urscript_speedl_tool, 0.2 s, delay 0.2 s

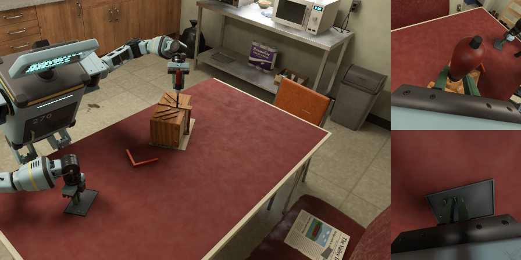R -420 1159 1005, 0 100 0, 19 0 98, 11. L -16 849 1533, 6 68 -73, -100 1 -7, 33. Base. Camera 1174, 5 59 81, 100 -8 0

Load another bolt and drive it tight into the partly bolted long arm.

speedl(in_tool([0.000, 0.000, 0.000, 0.00, 0.00, 0.00]), a=5) # right
rq_move(230) # right
speedl(in_tool([0.004, 0.008, -0.007, -0.03, -0.01, -0.03]), a=5) # left
rq_move(203) # left
set_base([0.000, 0.000, 0.00])
